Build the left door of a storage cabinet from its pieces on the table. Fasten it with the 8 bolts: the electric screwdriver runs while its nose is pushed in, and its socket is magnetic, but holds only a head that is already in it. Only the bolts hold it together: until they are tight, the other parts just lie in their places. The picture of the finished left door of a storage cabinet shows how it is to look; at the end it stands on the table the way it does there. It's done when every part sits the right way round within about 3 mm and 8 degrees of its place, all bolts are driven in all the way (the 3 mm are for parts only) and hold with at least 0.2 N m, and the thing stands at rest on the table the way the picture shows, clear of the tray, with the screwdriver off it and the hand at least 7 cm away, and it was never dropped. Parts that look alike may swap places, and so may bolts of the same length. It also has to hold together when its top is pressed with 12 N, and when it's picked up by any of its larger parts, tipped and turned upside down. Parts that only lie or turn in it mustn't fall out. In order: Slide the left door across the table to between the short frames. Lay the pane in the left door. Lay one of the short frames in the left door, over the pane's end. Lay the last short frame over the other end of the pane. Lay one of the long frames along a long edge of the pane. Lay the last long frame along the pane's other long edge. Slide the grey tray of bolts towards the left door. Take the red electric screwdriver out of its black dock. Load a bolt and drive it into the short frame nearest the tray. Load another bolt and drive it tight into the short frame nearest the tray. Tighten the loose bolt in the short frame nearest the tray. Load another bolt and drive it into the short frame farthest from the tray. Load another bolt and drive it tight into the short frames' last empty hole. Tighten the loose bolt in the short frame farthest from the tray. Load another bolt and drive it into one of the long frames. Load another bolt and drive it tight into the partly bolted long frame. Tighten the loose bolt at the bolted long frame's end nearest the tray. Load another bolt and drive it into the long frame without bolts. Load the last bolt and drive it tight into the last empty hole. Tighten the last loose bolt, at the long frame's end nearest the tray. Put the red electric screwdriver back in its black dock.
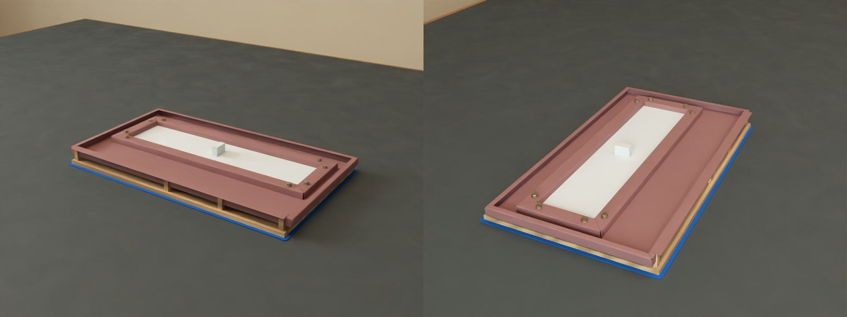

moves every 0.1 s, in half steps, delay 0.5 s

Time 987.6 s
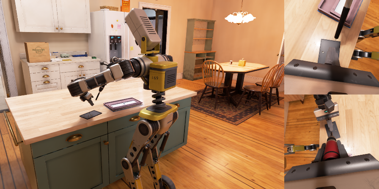C517 R420594635464582456424501565035e507562683 L402630614534584542577501436000e405571523

hold
hold
hold
hold
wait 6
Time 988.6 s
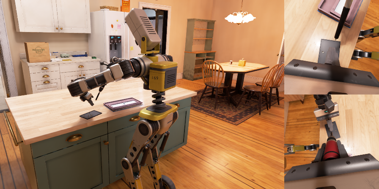C517 R420594634464582456424501565035e507562683 L402630614534584542577501436000e405571523

hold
hold
hold
hold
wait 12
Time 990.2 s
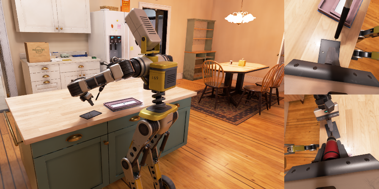C517 R420594635464582456424501565035e507562683 L402630614534584542577501436000e405571523

hold
hold
hold
hold
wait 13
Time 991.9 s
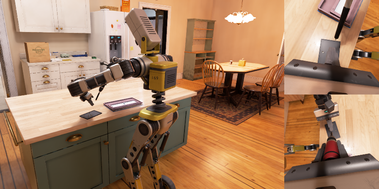C517 R420594635464582456424501565035e507562683 L402630614534584542577501436000e405571523

hold
hold
hold
hold
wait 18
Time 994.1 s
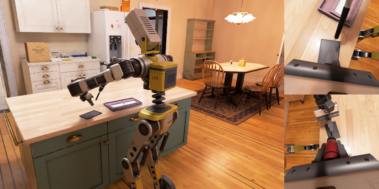C517 R420594635464582456424501565035e507562683 L402630614534584542577501436000e405571523

hold
hold
hold
hold
L500500500500500500514
L500500500500500500509
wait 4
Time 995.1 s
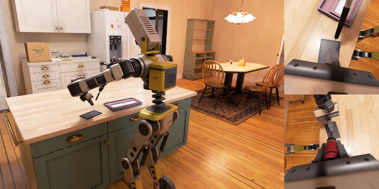C517 R420594635464582456424501565035e507562683 L402630614534584542577501436000e405571523

R501496502
R503494503
R506490508504496501500 L500500500498498500500
R509490513512488501500 L499500498494490499500
R512494519520476501500 L495502495487480495500
R513504528531462502500 L492506490478464490500
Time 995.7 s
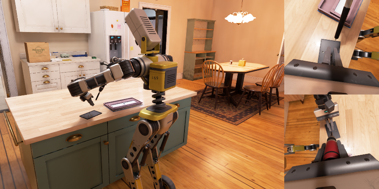C517 R420594635464582456424501565035e507562683 L402631614534584542577501436008e405571523

R516512533537452499500 L488510489470448488500
R516516535540446498500 L485510486466438487500
R514518535541440494500 L483512485464430487500
R514518533539438492500 L484510483466426489500
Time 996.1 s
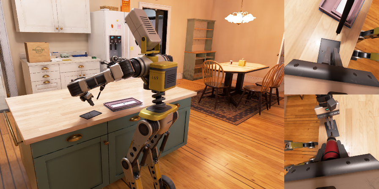C517 R421592637466585459420496559035e507560683 L402631613532585541580498441008e405571523

R512516532536440489500 L484510481467426492500
R513512530530444487500 L484510483469424494500
R510510525521454489500 L486512484468424496500
R506506518515470491500 L486510484471422499500
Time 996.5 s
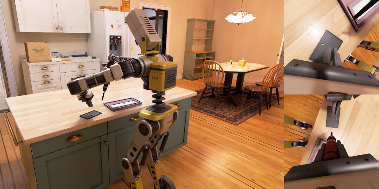C517 R425596644480595475404486522035e504555682 L399633611526591532596480480008e404569524

R504502509508482494500 L484508483475422502500
L484508481476422504500
L486508484478424505500
L487508486482430506500
